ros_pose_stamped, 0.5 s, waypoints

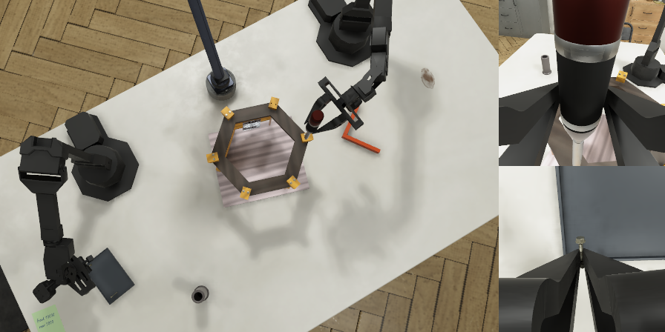R 324 -652 47, 0 -1 -100, 98 19 0, 2. L 334 99 356, 11 -95 -31, -99 -12 0, 30. Camera 515 -192 1414, -16 10 -98, 50 87 0
right_pose: {position: {x: 0.3241, y: -0.6524, z: 0.0472}, orientation: {x: 0.637, y: 0.771, z: -0.002, w: 0.002}}
right_gripper: {position: 0.0019}
left_pose: {position: {x: 0.3343, y: 0.0992, z: 0.3558}, orientation: {x: 0.603, y: -0.538, z: 0.441, w: 0.391}}
left_gripper: {position: 0.0298}

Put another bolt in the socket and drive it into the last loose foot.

right_pose: {position: {x: 0.3241, y: -0.6526, z: 0.0473}, orientation: {x: 0.637, y: 0.771, z: -0.002, w: 0.002}}
right_gripper: {position: 0.0000}
left_pose: {position: {x: 0.3367, y: 0.1021, z: 0.3499}, orientation: {x: 0.604, y: -0.534, z: 0.446, w: 0.389}}
left_gripper: {position: 0.0253}
